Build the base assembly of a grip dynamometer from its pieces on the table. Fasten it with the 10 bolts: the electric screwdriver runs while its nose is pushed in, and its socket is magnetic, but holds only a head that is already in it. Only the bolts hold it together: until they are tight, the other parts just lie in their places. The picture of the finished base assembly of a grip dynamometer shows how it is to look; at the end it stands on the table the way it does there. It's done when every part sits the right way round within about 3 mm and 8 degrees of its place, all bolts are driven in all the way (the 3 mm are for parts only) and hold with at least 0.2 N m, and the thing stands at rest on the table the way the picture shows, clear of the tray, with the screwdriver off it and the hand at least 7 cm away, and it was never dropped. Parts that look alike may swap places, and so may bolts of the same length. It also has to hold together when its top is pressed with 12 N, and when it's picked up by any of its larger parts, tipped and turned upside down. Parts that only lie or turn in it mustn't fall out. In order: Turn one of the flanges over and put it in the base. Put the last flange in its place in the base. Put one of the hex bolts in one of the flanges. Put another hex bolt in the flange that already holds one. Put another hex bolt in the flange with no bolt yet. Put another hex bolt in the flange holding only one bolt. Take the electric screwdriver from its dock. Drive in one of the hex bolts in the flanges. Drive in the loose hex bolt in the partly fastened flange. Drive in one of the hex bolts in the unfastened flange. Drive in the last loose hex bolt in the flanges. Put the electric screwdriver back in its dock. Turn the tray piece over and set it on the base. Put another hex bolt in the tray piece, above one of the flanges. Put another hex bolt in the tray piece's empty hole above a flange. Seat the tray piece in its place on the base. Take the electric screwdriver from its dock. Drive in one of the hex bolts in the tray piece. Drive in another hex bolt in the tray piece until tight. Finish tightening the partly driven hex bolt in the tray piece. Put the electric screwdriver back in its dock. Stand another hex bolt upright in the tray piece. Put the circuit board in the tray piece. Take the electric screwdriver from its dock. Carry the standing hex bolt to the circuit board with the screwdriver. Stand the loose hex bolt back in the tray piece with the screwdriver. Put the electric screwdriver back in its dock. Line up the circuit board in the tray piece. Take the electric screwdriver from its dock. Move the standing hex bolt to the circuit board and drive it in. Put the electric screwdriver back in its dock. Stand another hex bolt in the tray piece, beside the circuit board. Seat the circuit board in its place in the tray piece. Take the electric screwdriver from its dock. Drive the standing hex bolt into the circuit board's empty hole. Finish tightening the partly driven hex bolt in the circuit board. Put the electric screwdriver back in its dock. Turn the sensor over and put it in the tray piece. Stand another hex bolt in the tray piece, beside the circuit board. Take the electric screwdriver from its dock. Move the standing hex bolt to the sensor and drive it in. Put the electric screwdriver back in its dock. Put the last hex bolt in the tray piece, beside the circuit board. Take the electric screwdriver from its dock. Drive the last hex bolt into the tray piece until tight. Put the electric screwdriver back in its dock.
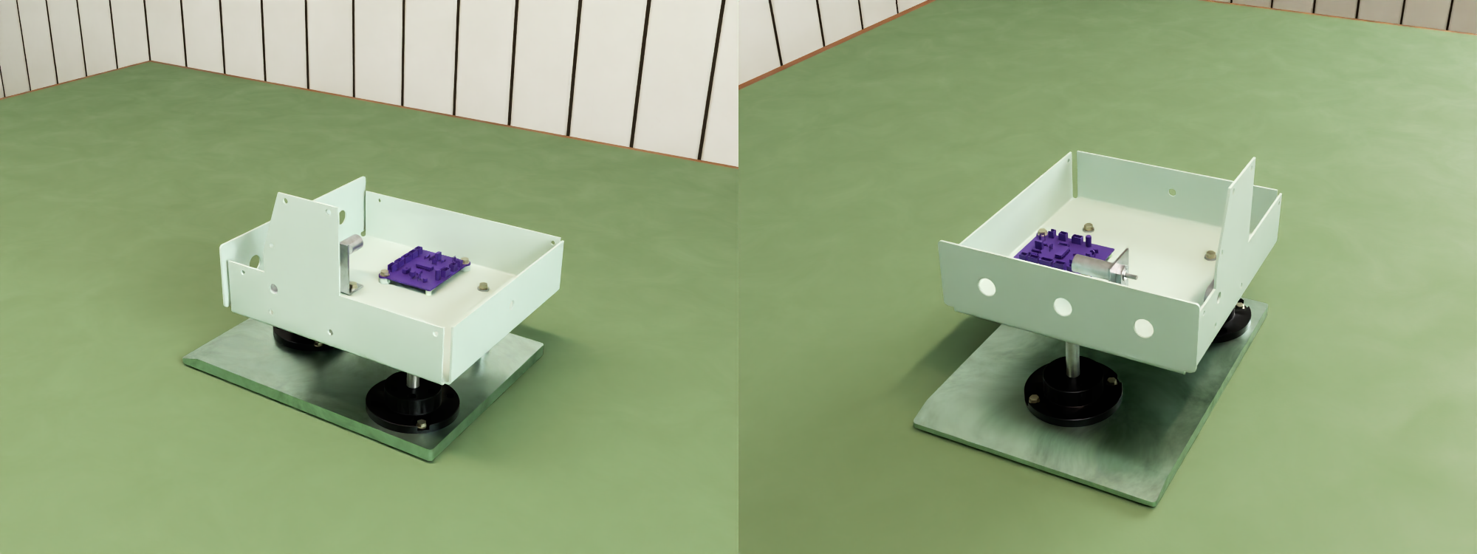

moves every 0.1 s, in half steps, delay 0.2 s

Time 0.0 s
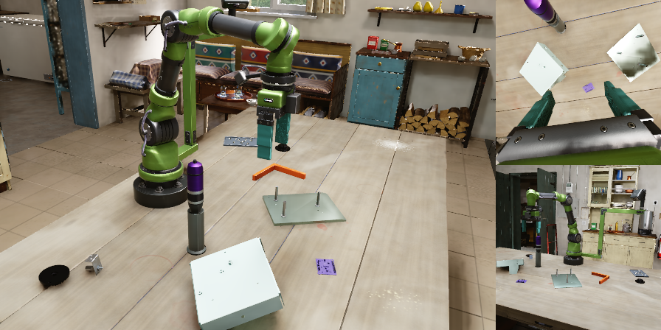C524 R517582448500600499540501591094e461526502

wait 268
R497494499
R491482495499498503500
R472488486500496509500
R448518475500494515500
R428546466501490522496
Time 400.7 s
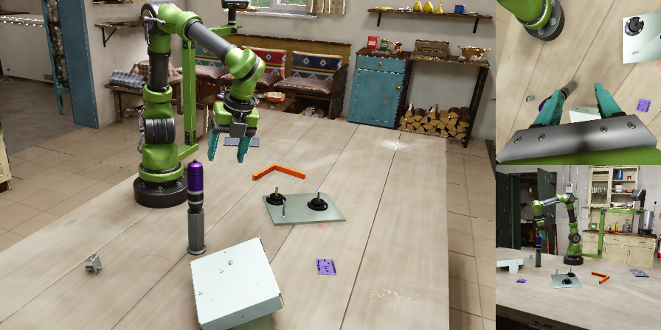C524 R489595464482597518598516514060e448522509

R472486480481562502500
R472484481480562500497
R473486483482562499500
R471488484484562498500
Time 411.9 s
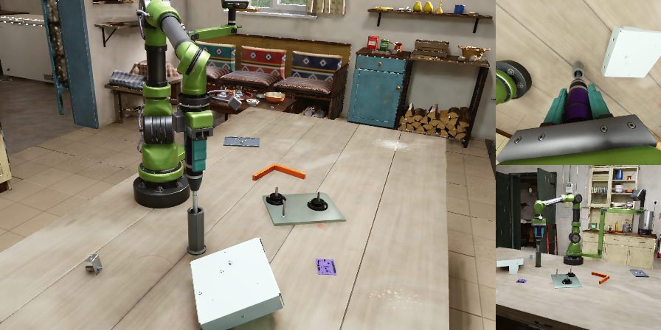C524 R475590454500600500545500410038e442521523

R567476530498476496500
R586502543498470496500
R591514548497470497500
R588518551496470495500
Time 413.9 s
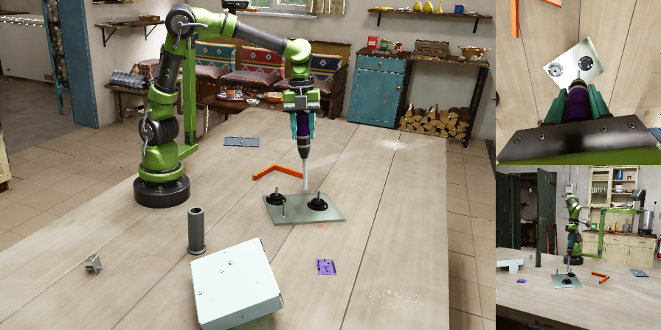C524 R545599515513599491598486485038e464525511

hold
R499500498
hold
hold
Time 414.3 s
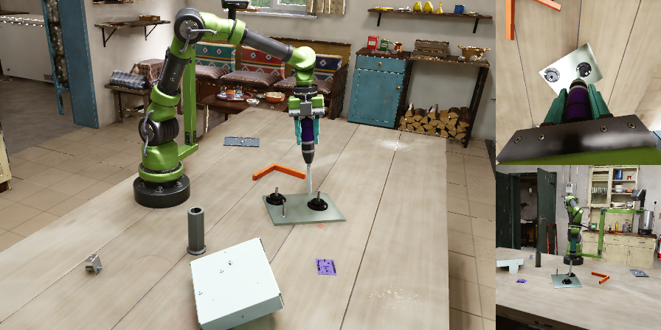C524 R547603516513599491598486486038e466526509

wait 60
R500502500
R501512502499500498500
R502520504
R502518504
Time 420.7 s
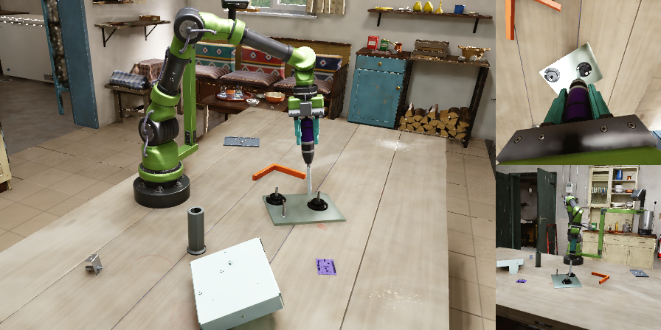C524 R547604516513599491598486486038e466526509

R501514502
R500508500
R500504500
R500504500
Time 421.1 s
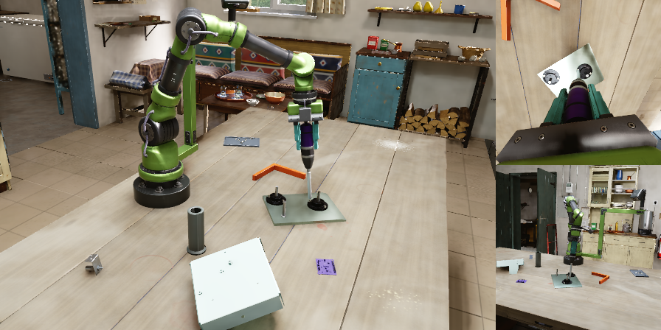C524 R547608516514599491598485486038e467527509

hold
hold
hold
hold
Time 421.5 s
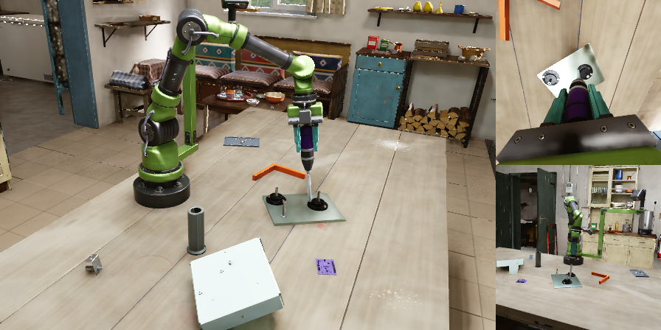C524 R547609516514599491598485486038e467527508

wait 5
R500500500
R501500502
hold
R500498500
hold
hold
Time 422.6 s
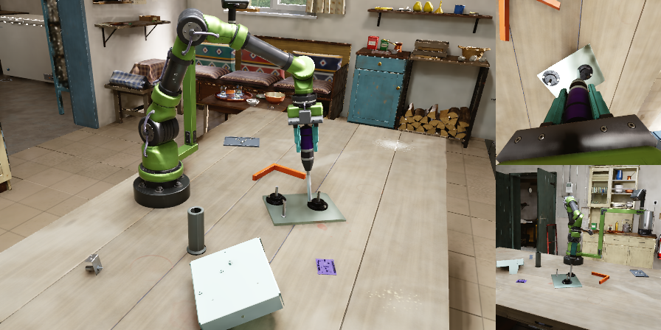C524 R547609517514599491598485486038e468527508

hold
hold
hold
hold
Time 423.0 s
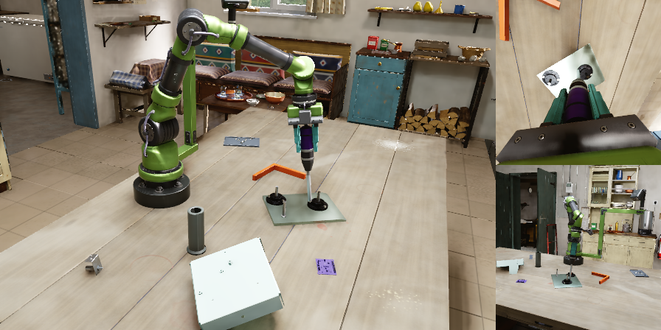C524 R547609516514599491598485486038e467527508

hold
hold
R500500500
hold
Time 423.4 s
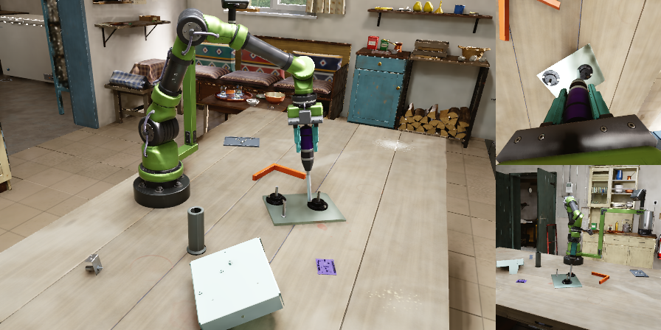C524 R547609516514599491598485486038e467527508

hold
hold
hold
hold
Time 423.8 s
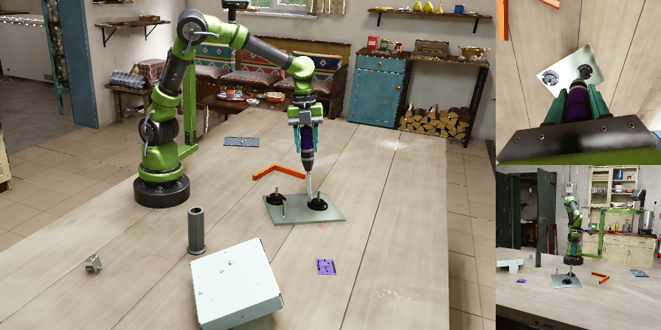C524 R548610516514599490598485486038e467527509

hold
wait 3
R498500501
hold
hold
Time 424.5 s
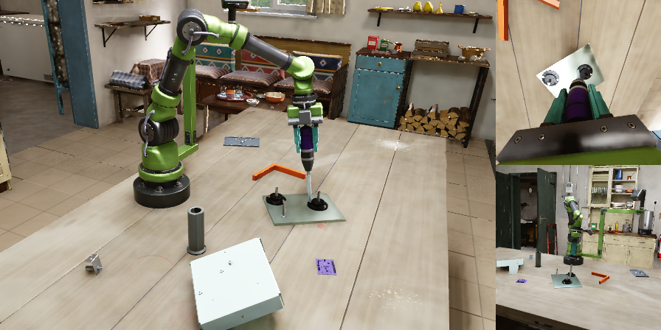C524 R547610516514599490598485487038e467527509

hold
hold
hold
hold
hold
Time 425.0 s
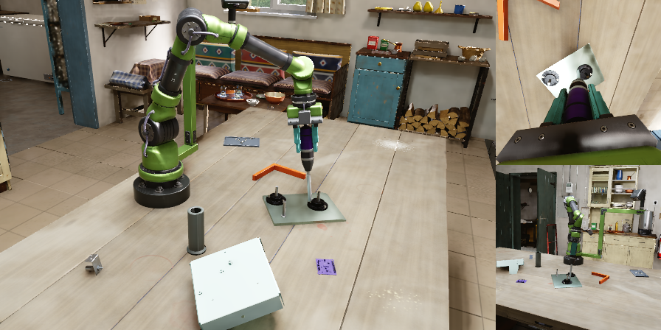C524 R547610516514598490598484487038e467527509

hold
R500500500
hold
R502500499
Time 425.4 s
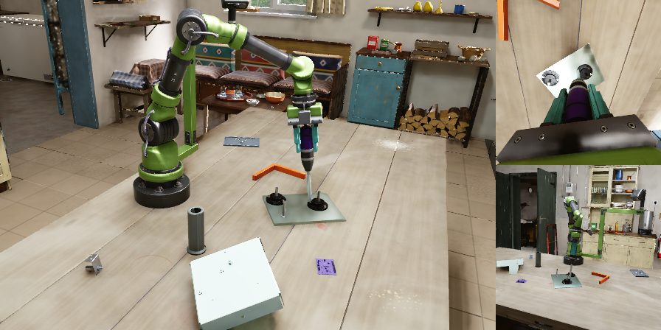C524 R547610516514598490598484487038e467527509

hold
R502500499
R502500499
R505500496
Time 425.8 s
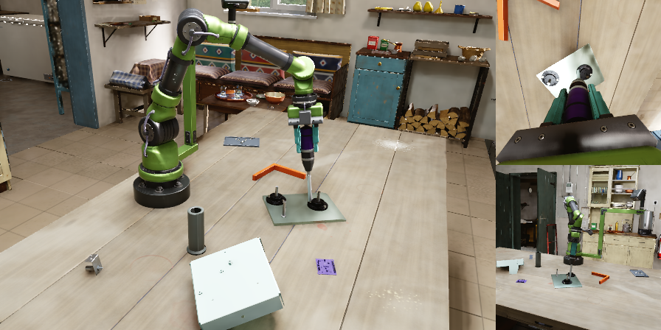C524 R548610516514599490598485486038e468527508

R507500495503500501500
R509500492503500503500
R513500490504500505500
R515500489505500507500
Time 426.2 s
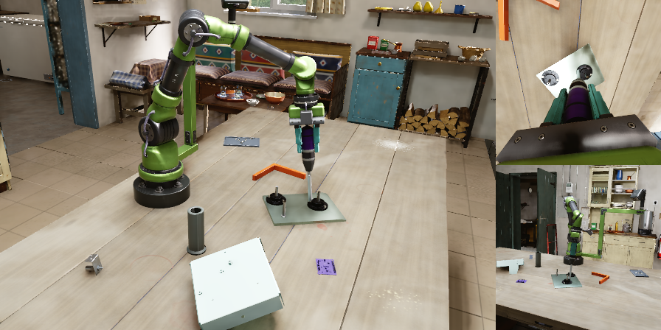C524 R549609516511599492598488486038e470528507

R513500490505500507500
R513502490505500507500
R514502492506500508500
R512502493505500507500
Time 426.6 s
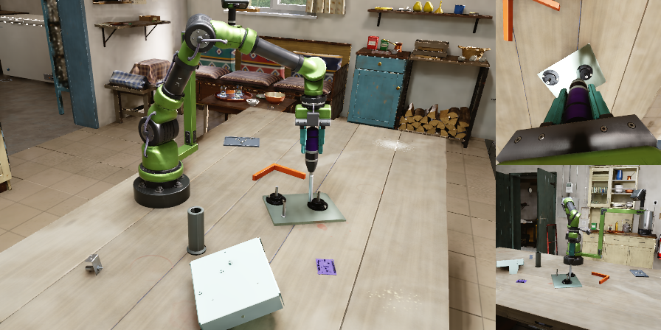C524 R551609514505600497599495486038e475531504

hold
R502502499500500500500
R502502499
hold
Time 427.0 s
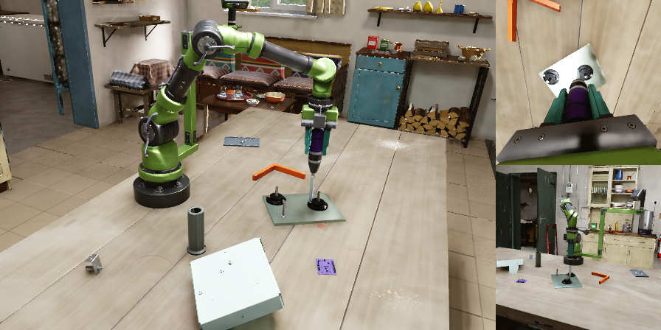C524 R553609513501600500599499485038e478533502

hold
hold
hold
hold
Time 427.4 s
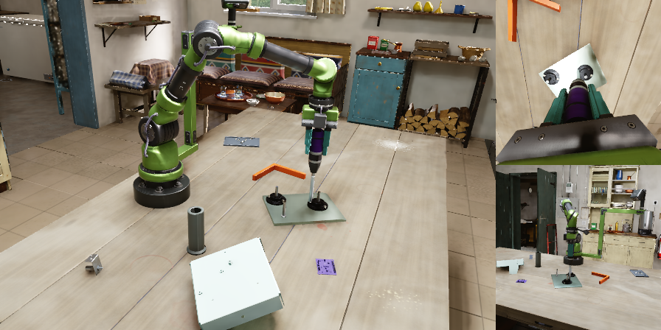C524 R553609513501600500599499485038e478533502

R500506500
R500508500
R500510500
R500512500
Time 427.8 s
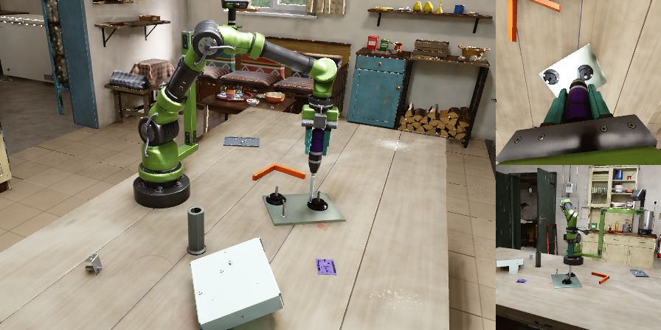C524 R553610513501600500599499485038e478533502

hold
R502508499
R504508498
R504508500
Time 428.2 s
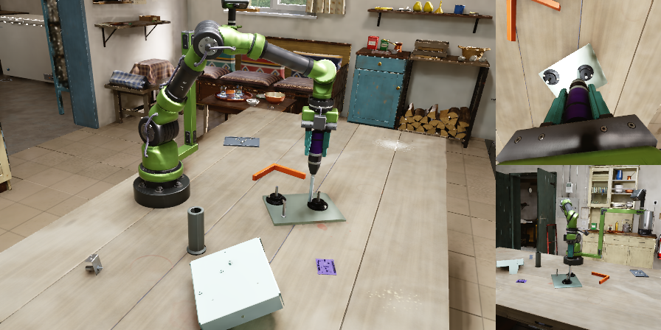C524 R553610513500600500599500485038e478533502

R503508503
R502508504
R499508503
R499508503
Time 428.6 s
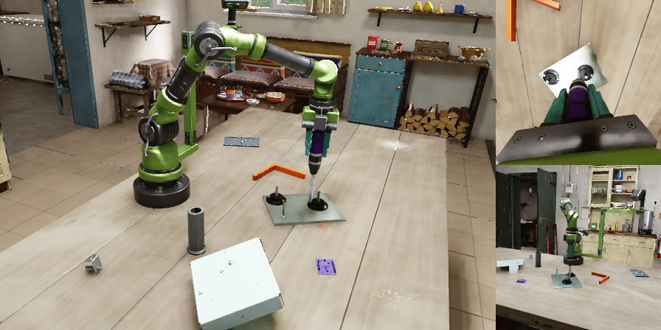C524 R553611513500600499599500485038e479534502

R499508503
R498508501
R497508499
hold
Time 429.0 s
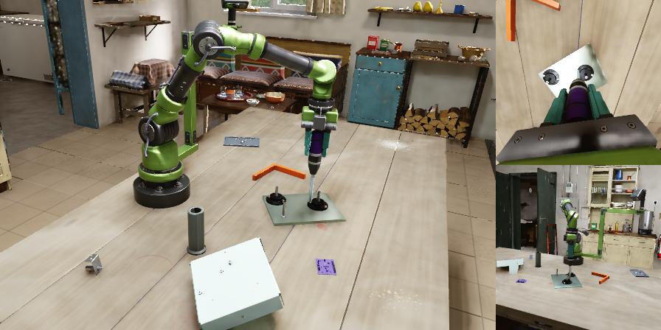C524 R553611513501600499599499485038e478533503

R499508498
R500508496
R503508497
hold
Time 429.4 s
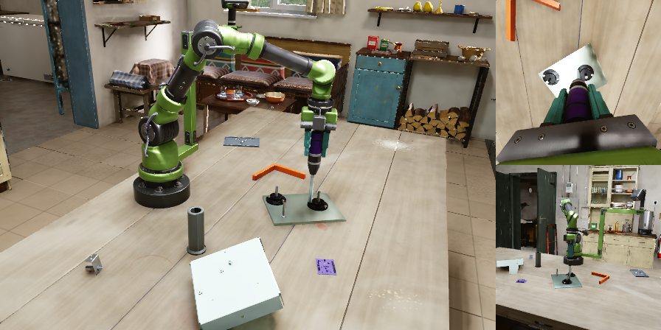C524 R553611512501600500599499486038e478533502

R504508498
R504510500
hold
R501508502
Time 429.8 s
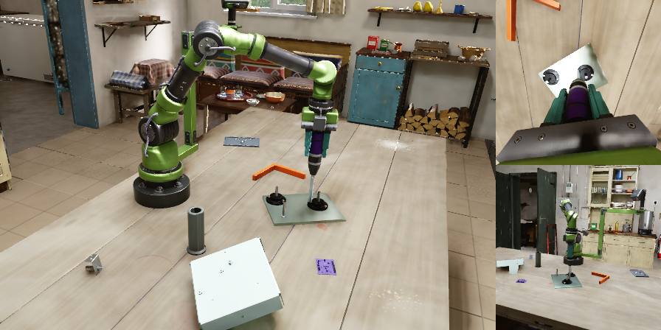C524 R553611512500600500599500485037e479534502

hold
hold
hold
hold
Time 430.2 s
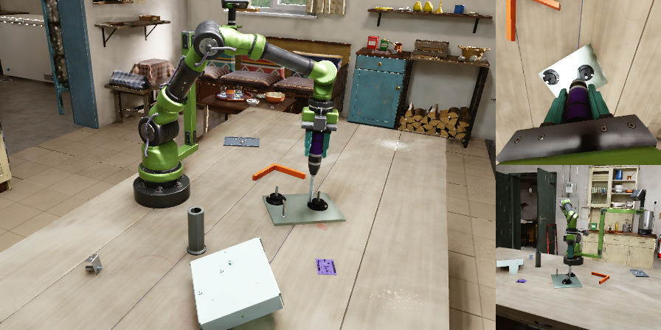C524 R553611513500600500599500485037e478534502

hold
Re499482568
hold
hold
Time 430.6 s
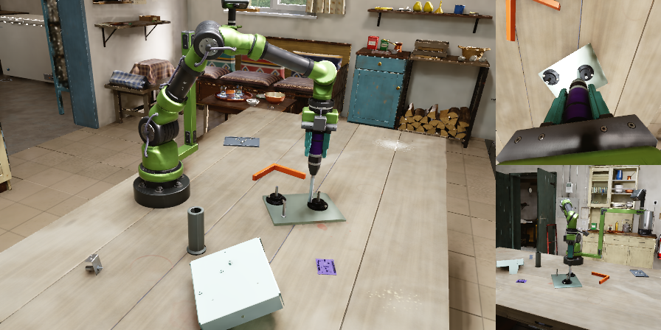C524 R553611512500600500599500485037e478533506

hold
hold
R503508501
hold
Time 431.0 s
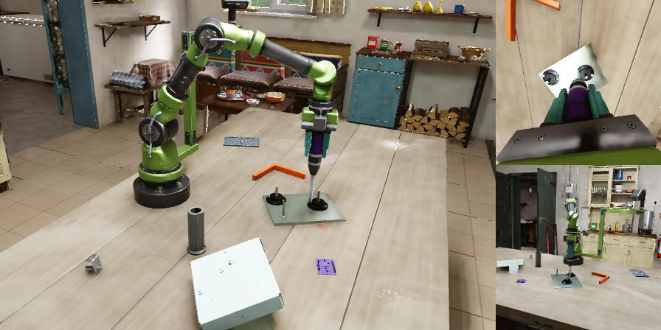C524 R553611513500600500599500485037e478532511

R502508499
R502508499
hold
R500510500
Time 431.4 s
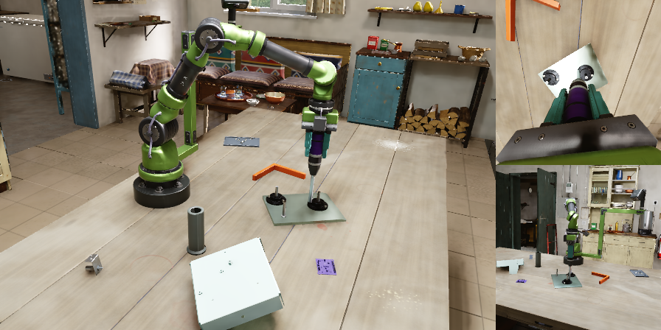C524 R553611513500600500599500485037e479532511

hold
R502508499
hold
hold
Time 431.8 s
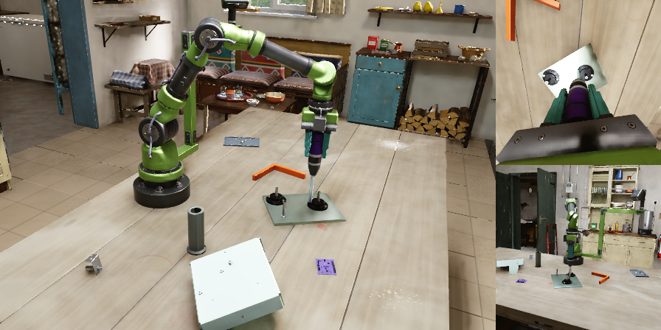C524 R553611513500600500599500485037e478532511

hold
R502510499
hold
hold
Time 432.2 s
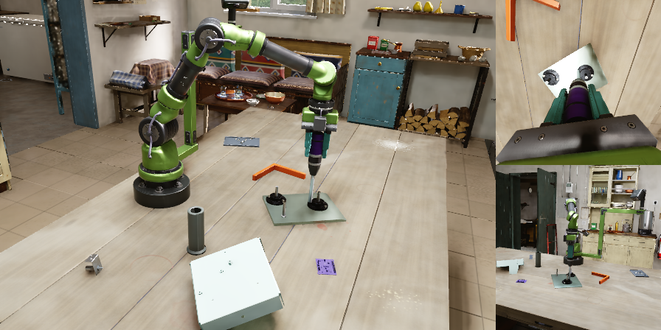C524 R553611513500600500599500485037e478532511

hold
R500508500
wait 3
R503510501
hold
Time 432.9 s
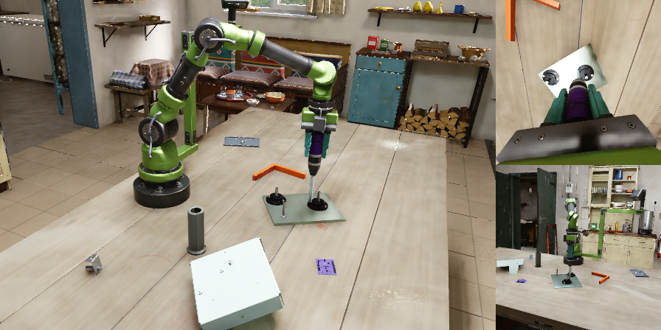C524 R553611513500600500599500485037e478531511

hold
R502508499
hold
hold
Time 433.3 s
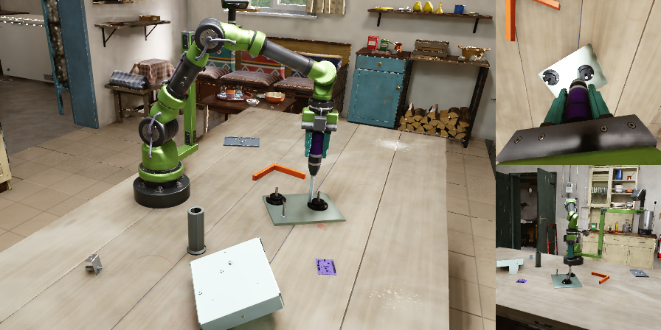C524 R553611513500600500599500485037e479532511

hold
hold
Re501494537
hold
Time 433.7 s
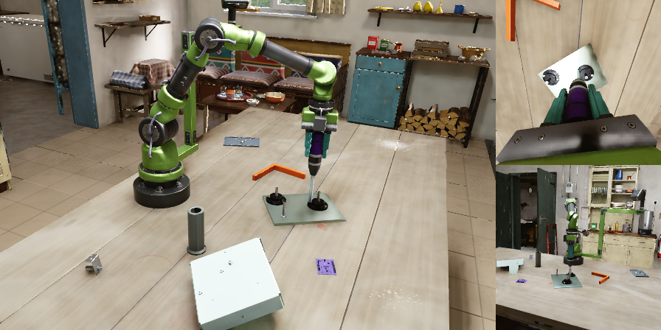C524 R553611513500600500599500485037e479532511

hold
hold
hold
hold
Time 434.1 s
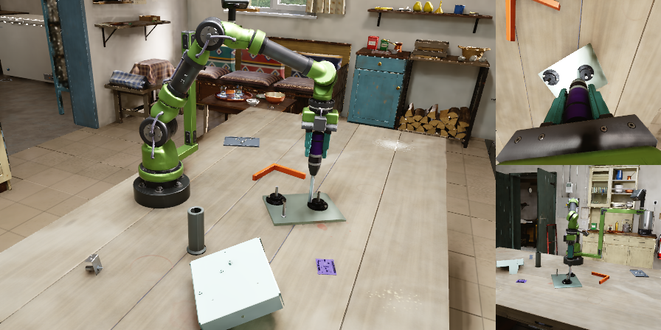C524 R553611512500600500599500485037e479531515

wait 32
R500506500
R500494500
R500476500
R503466486503504503500
R506456465509510511500
